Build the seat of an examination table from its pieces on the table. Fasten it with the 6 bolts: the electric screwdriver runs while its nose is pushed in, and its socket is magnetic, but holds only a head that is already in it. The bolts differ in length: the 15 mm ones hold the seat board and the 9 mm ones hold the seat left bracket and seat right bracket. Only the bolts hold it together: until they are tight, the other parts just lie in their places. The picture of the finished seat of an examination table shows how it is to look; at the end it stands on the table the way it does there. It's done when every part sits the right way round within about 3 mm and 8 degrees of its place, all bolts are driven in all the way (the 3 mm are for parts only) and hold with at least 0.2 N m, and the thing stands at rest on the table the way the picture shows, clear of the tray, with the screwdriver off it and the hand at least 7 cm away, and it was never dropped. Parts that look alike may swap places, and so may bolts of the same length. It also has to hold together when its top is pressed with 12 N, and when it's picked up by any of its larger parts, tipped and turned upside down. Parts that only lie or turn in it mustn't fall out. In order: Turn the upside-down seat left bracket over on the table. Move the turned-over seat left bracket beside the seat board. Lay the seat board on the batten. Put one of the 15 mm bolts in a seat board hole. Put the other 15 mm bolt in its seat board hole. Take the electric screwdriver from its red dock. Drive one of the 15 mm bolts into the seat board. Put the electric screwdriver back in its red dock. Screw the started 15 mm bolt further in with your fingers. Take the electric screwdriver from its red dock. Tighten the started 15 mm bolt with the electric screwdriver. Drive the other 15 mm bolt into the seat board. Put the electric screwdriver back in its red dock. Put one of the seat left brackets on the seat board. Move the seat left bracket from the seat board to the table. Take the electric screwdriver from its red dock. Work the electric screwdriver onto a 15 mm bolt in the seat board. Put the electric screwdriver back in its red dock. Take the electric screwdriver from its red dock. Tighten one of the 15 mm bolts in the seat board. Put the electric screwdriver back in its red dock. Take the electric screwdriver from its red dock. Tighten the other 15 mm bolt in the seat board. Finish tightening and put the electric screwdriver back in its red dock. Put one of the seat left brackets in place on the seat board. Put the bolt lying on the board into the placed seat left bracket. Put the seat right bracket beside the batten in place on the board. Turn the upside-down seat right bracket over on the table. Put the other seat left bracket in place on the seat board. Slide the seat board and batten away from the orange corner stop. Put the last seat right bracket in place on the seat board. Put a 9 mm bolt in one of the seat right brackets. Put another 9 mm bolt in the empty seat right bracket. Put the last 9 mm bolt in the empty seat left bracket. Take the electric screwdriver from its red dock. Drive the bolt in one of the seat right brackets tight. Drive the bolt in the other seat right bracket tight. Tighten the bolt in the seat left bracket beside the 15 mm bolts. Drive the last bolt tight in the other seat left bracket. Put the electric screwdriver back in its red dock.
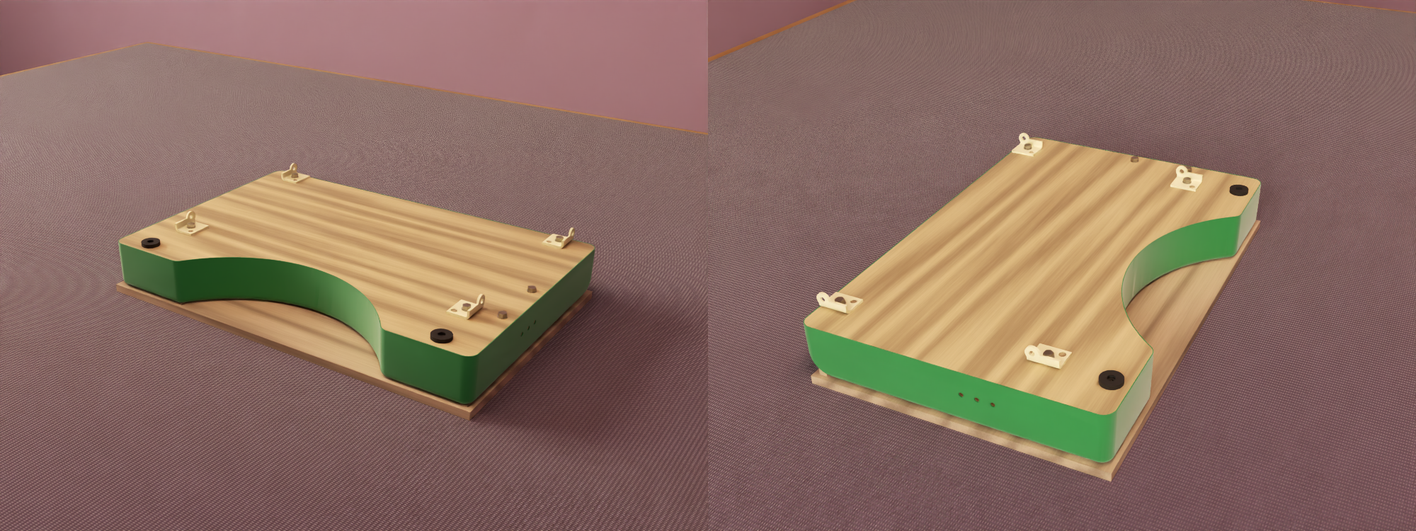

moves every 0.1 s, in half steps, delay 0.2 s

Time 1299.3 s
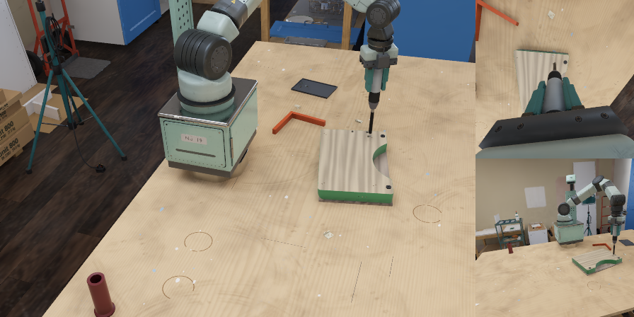C536 R590695600501600500599499512032e523605636

hold
hold
hold
hold
hold
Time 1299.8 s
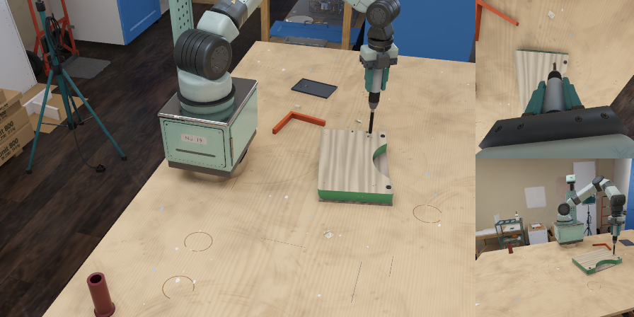C536 R590695600501600500599499512032e523605636

hold
hold
hold
hold
hold
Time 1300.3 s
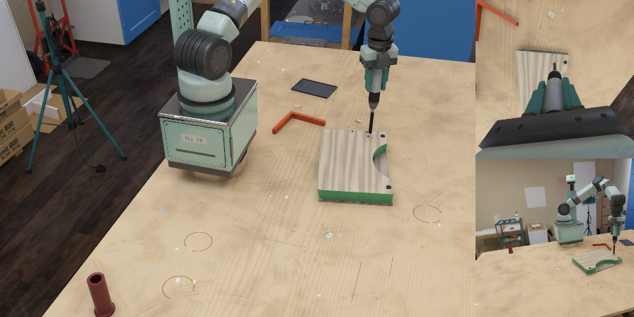C536 R590695600501600500599499512032e523605636

hold
hold
hold
hold
hold
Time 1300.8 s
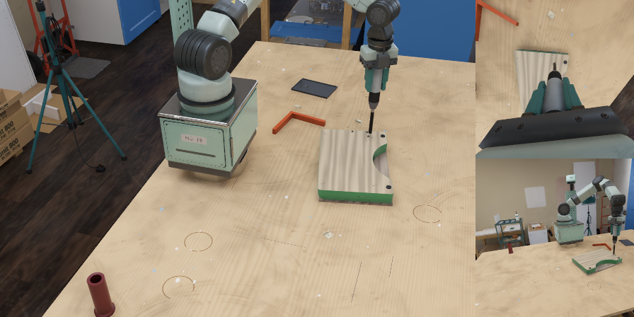C536 R590695600501600500599499512032e523605636

R501498502
R499498509
R496500518
R497500516
R499498509
